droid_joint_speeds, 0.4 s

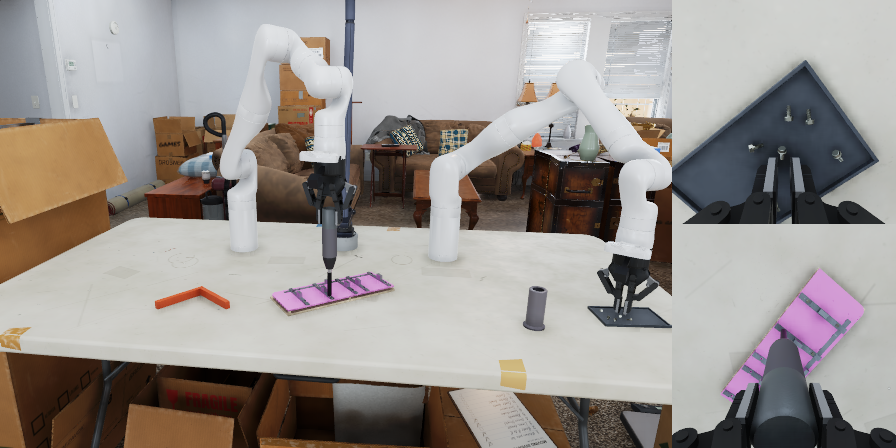R joints 50 33 14 76 -8 73 -51, 446 20 233, -1 -1 -100, -26 -97 1, 37. L joints -64 53 -31 85 32 51 57, 428 724 36, 0 0 -100, -56 -83 0, 9. Camera 1583 190 542, -95 -13 -28, -13 99 0

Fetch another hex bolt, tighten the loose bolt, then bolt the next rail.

[0.00, 0.00, 0.00, 0.01, 0.00, -0.01, 0.00, 1.00, 0.01, 0.03, 0.02, 0.00, 0.01, -0.03, -0.01, 0.89]
